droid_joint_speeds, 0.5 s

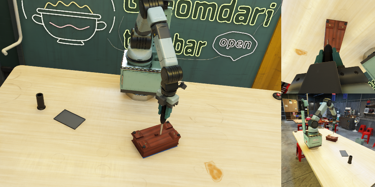R joints -5 34 16 99 -12 48 68, 475 112 1011, 0 0 -100, -67 -74 0, 29. Camera 1511 -35 1917, -79 2 -61, -4 99 9

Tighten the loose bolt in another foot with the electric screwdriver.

[-0.29, -0.04, 0.00, 0.07, 0.00, -0.03, 0.31, 1.00]
